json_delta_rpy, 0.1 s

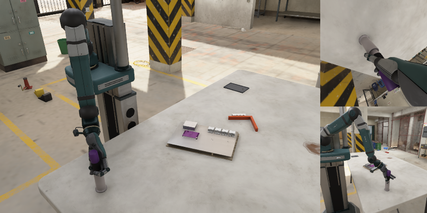R 381 515 149, 85 46 -25, -50 57 -65, 0, tips 78 81 86, 23 81 105, 4 84 111. Base. Camera 681 1269 815, -59 -66 -48, -73 68 -4

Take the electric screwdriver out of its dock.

{"arm": {"position": {"x": 0.2, "y": -1.2, "z": -1.1}, "rotation": {"roll": -2.2, "pitch": 1.3, "yaw": 0.1}, "thumb": {"thumb_x": -3.0, "thumb_y": 1.4, "thumb_z": -1.6}}}
